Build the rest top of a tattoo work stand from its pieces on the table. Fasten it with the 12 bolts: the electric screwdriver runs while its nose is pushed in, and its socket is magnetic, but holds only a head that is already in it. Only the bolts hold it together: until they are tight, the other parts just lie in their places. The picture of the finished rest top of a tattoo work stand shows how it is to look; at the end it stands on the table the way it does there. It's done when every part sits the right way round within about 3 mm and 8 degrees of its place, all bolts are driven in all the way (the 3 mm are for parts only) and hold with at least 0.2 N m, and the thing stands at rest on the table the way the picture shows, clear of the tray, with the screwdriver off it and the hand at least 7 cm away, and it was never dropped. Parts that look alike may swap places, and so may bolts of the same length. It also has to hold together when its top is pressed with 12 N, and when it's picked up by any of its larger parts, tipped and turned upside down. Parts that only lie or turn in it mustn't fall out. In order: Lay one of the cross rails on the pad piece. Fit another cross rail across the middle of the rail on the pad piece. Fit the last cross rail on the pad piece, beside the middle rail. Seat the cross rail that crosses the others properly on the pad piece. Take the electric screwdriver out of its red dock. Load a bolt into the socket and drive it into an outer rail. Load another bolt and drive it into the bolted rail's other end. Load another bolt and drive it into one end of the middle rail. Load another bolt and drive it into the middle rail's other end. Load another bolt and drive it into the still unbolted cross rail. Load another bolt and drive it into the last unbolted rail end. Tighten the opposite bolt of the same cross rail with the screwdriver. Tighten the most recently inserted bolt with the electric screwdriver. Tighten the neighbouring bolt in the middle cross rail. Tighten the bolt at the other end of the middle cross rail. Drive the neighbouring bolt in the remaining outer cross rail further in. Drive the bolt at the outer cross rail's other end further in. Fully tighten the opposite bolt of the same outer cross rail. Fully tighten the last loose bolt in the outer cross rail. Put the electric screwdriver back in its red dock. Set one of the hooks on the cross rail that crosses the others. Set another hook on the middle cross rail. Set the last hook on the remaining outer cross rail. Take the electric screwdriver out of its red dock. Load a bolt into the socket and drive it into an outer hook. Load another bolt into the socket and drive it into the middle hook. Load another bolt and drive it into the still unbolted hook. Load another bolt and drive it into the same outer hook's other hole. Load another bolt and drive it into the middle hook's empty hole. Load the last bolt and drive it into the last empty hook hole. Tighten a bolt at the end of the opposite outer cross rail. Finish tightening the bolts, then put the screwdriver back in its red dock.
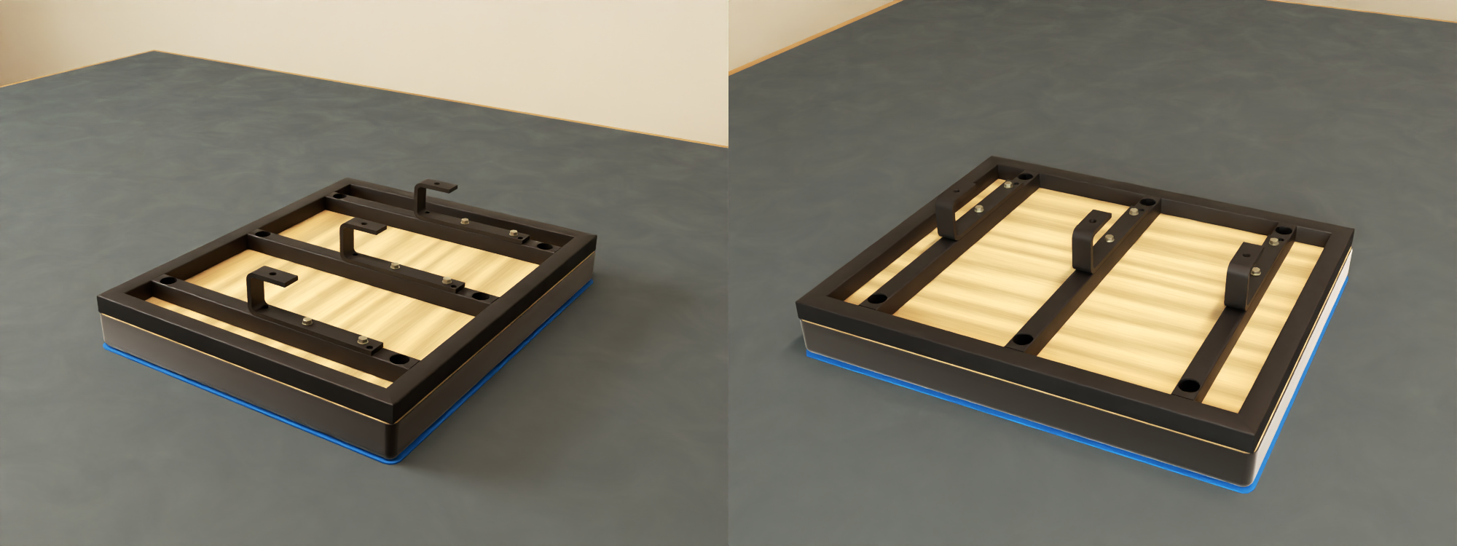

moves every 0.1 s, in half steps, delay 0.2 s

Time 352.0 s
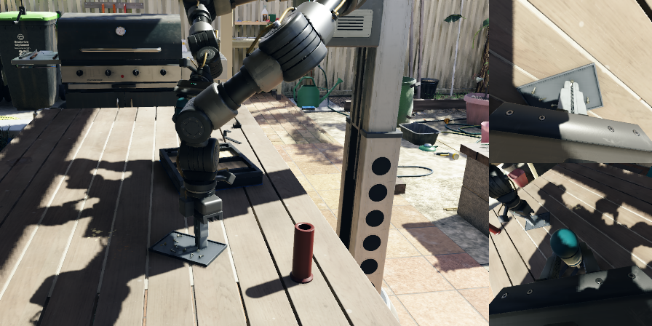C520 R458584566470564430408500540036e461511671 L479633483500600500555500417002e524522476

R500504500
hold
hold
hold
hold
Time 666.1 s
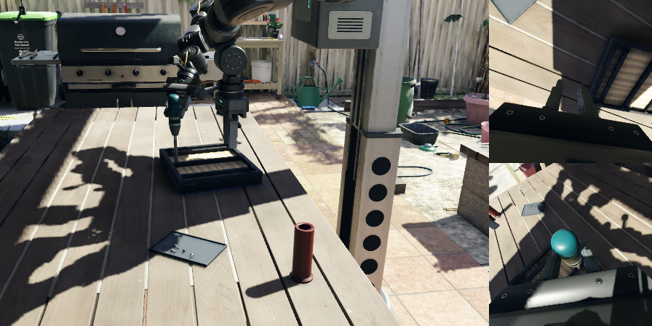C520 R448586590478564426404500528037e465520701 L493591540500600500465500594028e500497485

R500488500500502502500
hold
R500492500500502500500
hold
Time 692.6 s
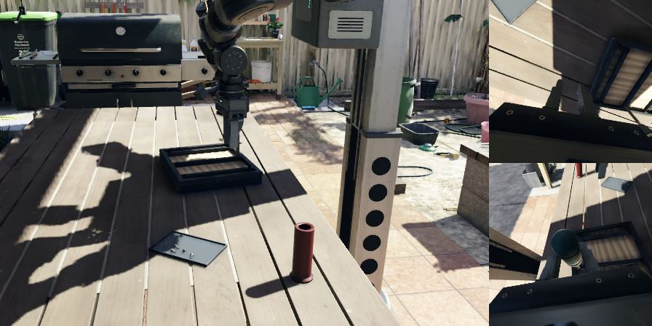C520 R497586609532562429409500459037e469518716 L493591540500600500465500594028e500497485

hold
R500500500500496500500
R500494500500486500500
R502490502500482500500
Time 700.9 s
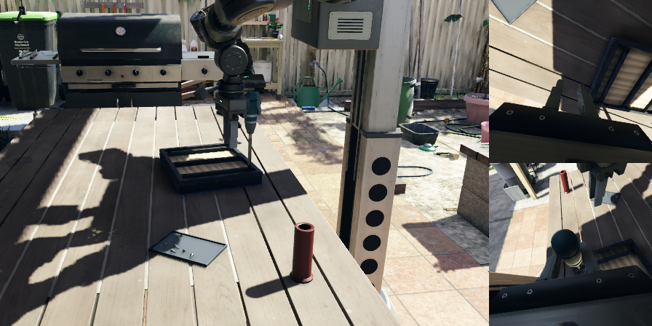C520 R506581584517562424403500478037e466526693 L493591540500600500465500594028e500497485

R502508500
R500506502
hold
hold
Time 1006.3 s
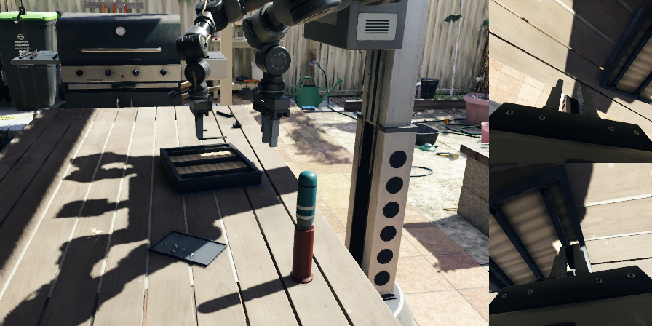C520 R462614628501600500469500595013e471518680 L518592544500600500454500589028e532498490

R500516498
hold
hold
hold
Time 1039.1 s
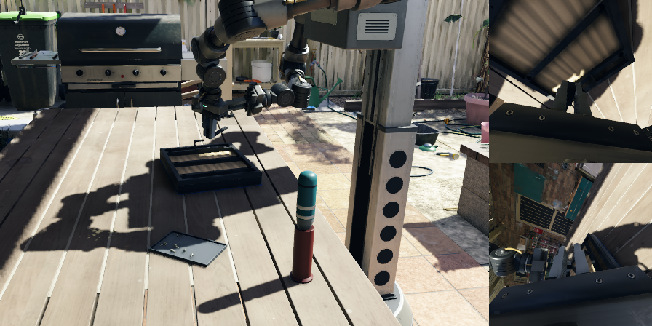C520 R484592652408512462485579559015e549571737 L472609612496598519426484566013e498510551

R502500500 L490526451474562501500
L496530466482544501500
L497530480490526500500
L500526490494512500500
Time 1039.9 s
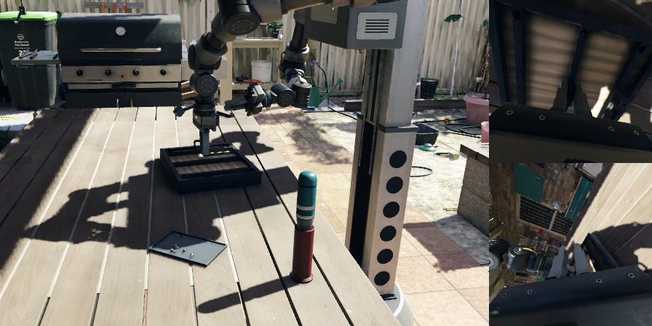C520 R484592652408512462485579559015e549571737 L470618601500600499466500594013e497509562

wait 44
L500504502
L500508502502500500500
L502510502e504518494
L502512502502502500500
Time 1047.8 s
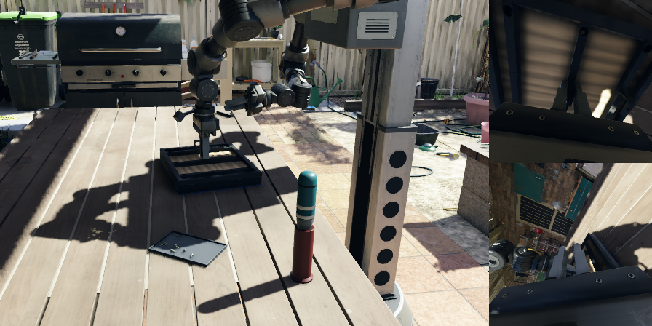C520 R484592652408512462485579559015e549571737 L470621601500600501467499594013e498513562

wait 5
L500504500500500500515
L500504500500500500513
hold
hold
hold
L500500500
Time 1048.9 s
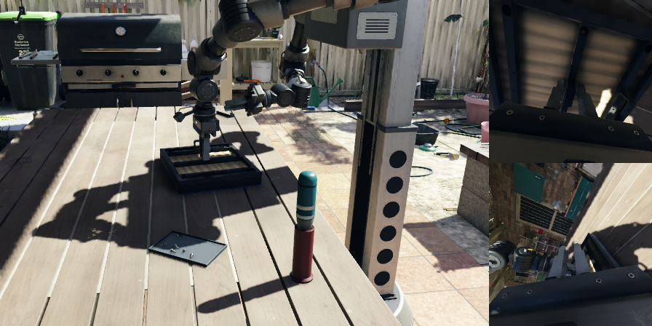C520 R484592652408512462485579559015e549571737 L470622601500600501467499594026e498513562

L500494500
L500484500
L500462500
L502440498
L500430498500500500536
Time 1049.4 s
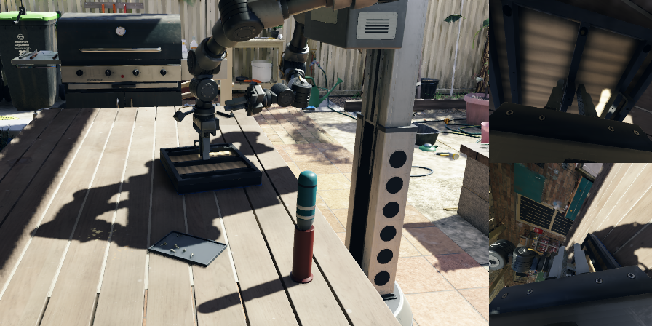C520 R484592652408512462485579559015e549571737 L470620601500600501467499594026e497511561

L500440498
L500460500
L500482500
hold
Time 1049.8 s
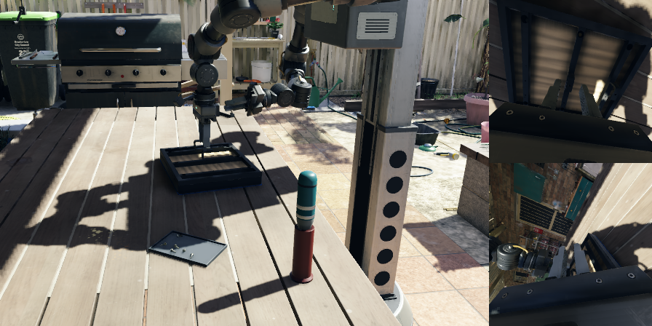C520 R484592652408512462485579559015e549571737 L470608601500600501467499594050e496502557

hold
hold
hold
hold
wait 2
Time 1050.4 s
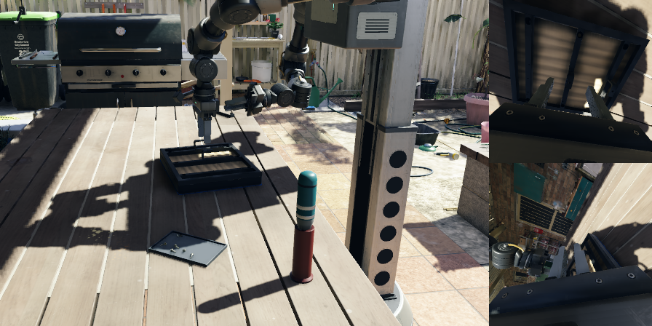C520 R484592652408512462485579559015e549571737 L470607601500600501467499594062e496502557

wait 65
R500502510502500498500
R497506526502502494540
R493514554505504486540
R492522578507506478540
R491526600509508472540e484450575
R491526612511510468531
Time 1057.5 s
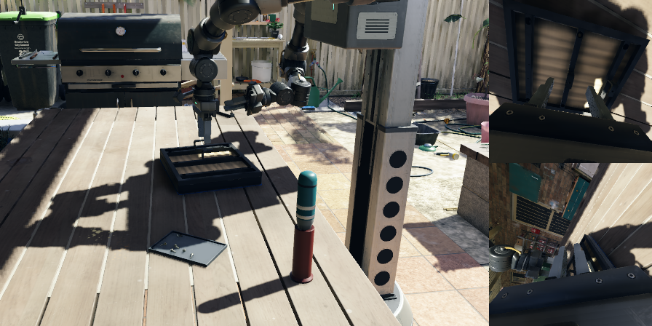C520 R483593657408516463490579560016e549569741 L470607601500600501467499594062e496502557

R488526620512510467500
R488526620512510467500
R488528620511510468500
R488530620514512467500
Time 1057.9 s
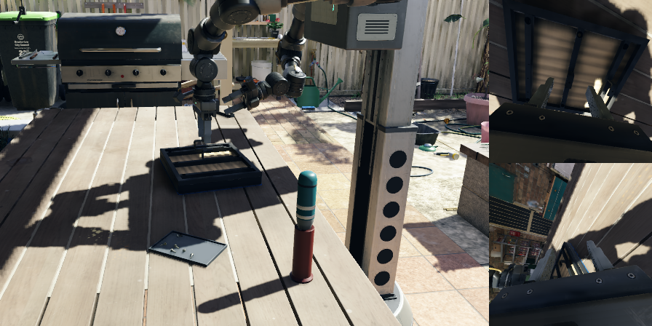C520 R481599681413540471512574567062e544552761 L470607601500600501467499594062e496502557

R488530620514512467500
R491528618512510467500
R492526620512510467500
R492526622514512467500
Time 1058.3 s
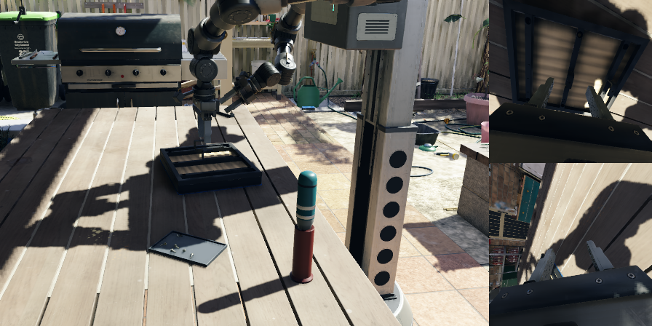C520 R479605704422560482532563571062e539532774 L470607601500600501467499594062e496502557

R494526620514512467500
R494524620512512467500
R494524622512512467500
R494526622514512467500
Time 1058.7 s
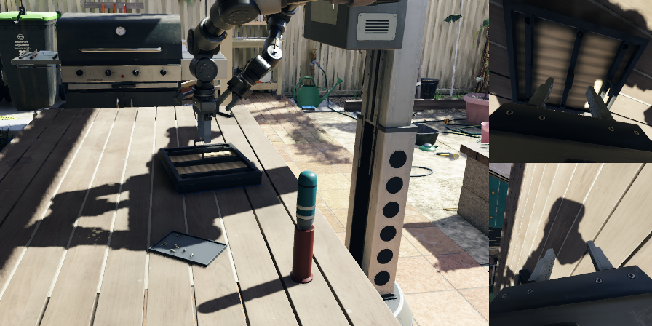C520 R477610725434575492548550572062e535516780 L470607601500600501467499594062e496502557

R496526624514512467500
R500524622514512465500
R500522622514512465500
R499522618514512467500
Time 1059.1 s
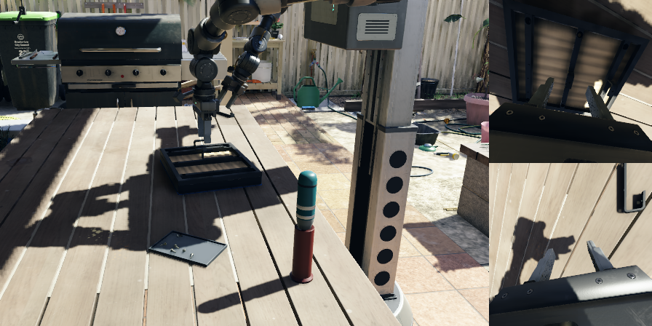C520 R476615752454589505564530571062e534503782 L470607601500600501467499594062e496502557

R497522612511512470500
R495520598511510472500
R499516574509508478500
R498510546507504486500
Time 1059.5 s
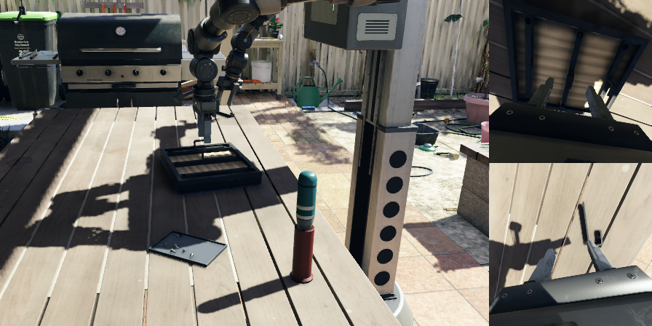C520 R475619775474595515574509567062e531506780 L470607601500600501467499594062e496502557

R501504522
R500500506502500498500
R502500500
hold
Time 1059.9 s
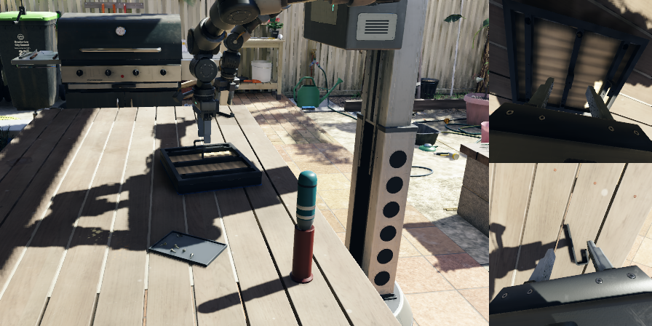C520 R475621784483597519576501565062e529508779 L470607601500600501467499594062e496502557

hold
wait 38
R500502498500500500480
R502510496e492502496
R504520496
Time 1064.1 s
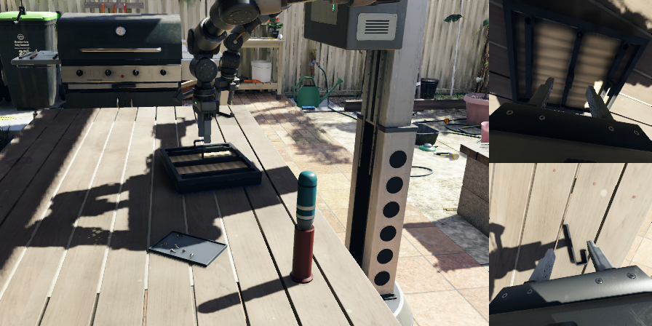C520 R475621784483597519576500565062e529509779 L470607601500600501467499594062e496502557

R502530498
R500538500500500498500
R496538504
R496532506
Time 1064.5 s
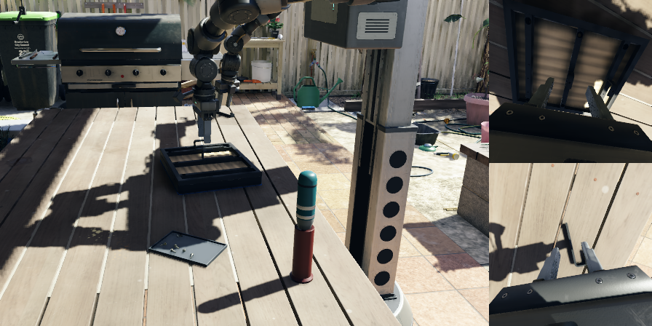C520 R476626784483597519576500565042e527512778 L470607601500600501467499594062e496502557

R498522504
R498514502
hold
hold
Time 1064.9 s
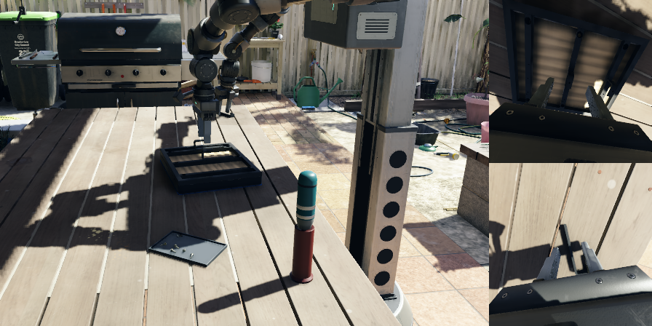C520 R475632784484597519576500565042e526516776 L470607601500600501467499594062e496502557

hold
R500498500500500500460
R500498500500500500460
R500498500500500500460
hold
R502500500500500500473
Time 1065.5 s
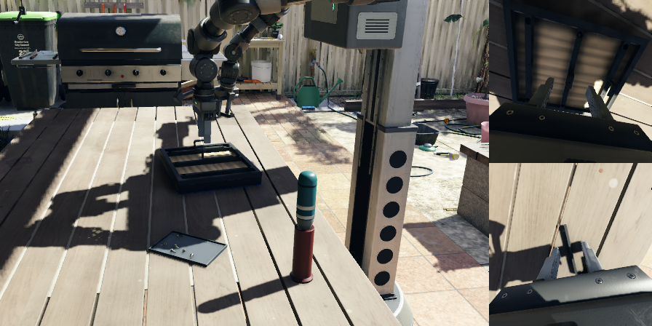C520 R475632784484597519576500565035e526517776 L470607601500600501467499594062e496502557

hold
hold
hold
hold
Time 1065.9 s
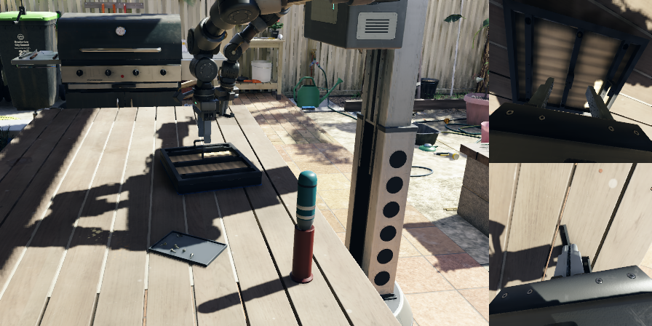C520 R475632785484597519576500565003e526516776 L470607601500600501467499594062e496502557

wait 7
R500494498 L502498500
R500484498 L502498502502500500500
R500468496500502502500 L504498504506502500500
R502454490498504500500 L506496508510502502500
R503450470492512500500 L510496510512504503500
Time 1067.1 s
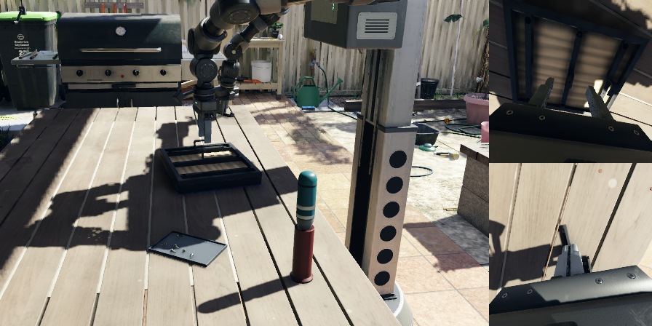C520 R475630784484597519576500565003e526514777 L470607601500600501467499594062e496502556

R507456444484520497500 L512494511512504503500
R510470414478530495500 L512496511512506503500
R513482392474536493500 L509494512514506505500
R516490381472540491500 L509494512514504505500
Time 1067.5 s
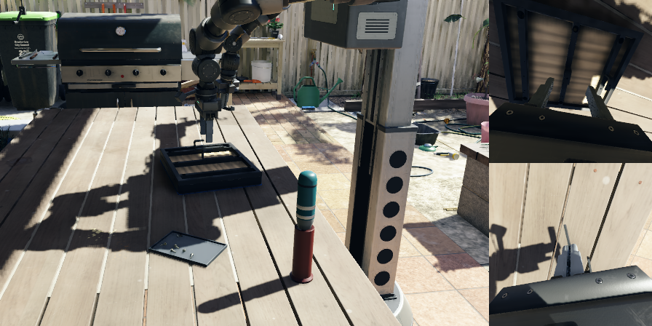C520 R476622777486598514582503557003e527509779 L472606604498600509469491595062e497502551

R516494375470544489500 L511494513514504505500
R516494373471544487500 L511494513512504503500
R516494373473544485500 L511492513512506503500
R516494373473544483500 L511492515514506505500
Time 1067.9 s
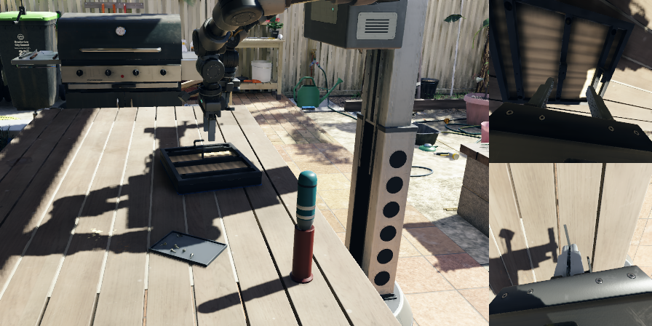C520 R479619754494600499595506530003e525512777 L474605606496598518473482595062e498503546

R516494375473544481500 L511492515514504505500
R516492375475542479500e475532477 L511494513514504505500
R516490371477542477500 L511492513514504505500
R516490371477542477500 L511494513514506505500
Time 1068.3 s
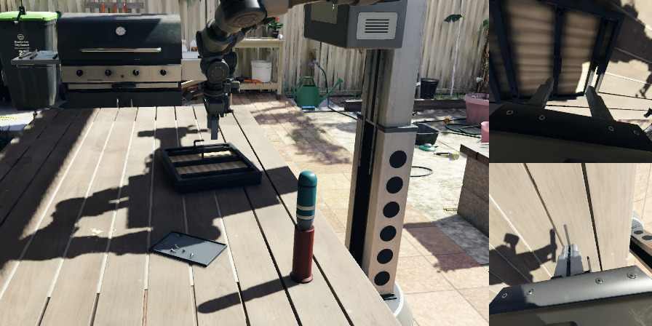C520 R481619732501599483600499504003e522517774 L476603608494597525476474594062e499503542

R516490373477542475500 L509492514514506505500
R516490375479542471500 L509492512512504505500
R516488375479540469500 L511492513512504505500
R516488377481540469500 L511492513514504505500
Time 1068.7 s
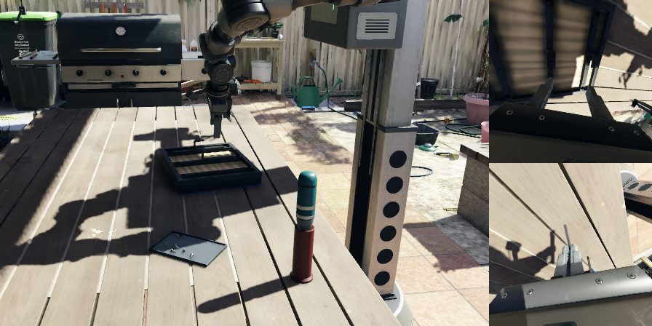C520 R485617707509594467596482477003e517524768 L478602611492594534481465592062e500505537

R516488377482538467500 L511494513514506505500
R518488375484538465500e474548451 L511492513514506505500
R516488375484536463500 L511492513512504505500
R516488375484534463500 L511492513512504505500
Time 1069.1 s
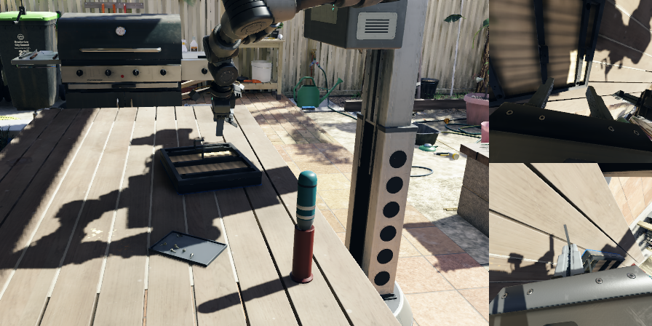C520 R488614679519584450577456455003e511537757 L480600614490590543485456588062e503508531

R516488375486534461500 L511492513514504505500
R516488377486532459500 L510494510512504505500
R514486377488530457500 L510494510512504505500
R515486383488528459500 L506494510508502504500
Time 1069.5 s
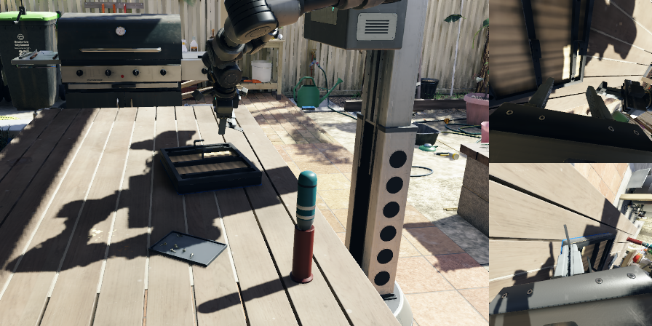C520 R491612655526573437550434444003e507547744 L483599617489585551489448585062e505510527

R515488393490524463500 L506496506506502502500
R512492416491518472500 L502498504504502502500
R507494444495512480500 L502500502
R503496470497508488500
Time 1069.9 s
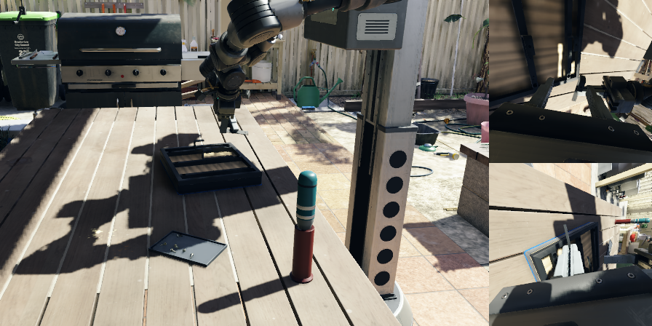C520 R494610634531561428524421443003e506555734 L484598618488583555492444582062e506512526

hold
hold
hold
hold
